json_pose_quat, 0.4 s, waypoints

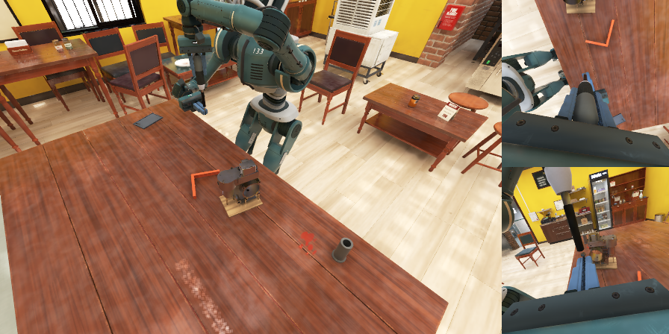R 375 -4 256, 0 100 -10, 100 0 0, 3. L 375 6 429, 1 1 -100, 87 -50 0, 30. Base. Camera 802 780 766, -48 -53 -70, -75 66 1
{"right": {"position": [0.375, -0.004, 0.256], "rotation": [0.476, -0.525, -0.524, -0.473], "gripper": 0.003}, "left": {"position": [0.375, 0.006, 0.429], "rotation": [0.003, -0.865, -0.501, -0.007], "gripper": 0.030}, "base": [0.000, 0.000, 0.000]}

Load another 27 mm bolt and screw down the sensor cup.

{"right": {"position": [0.374, -0.005, 0.264], "gripper": 0.000}, "left": {"position": [0.374, 0.006, 0.429], "gripper": 0.000}}
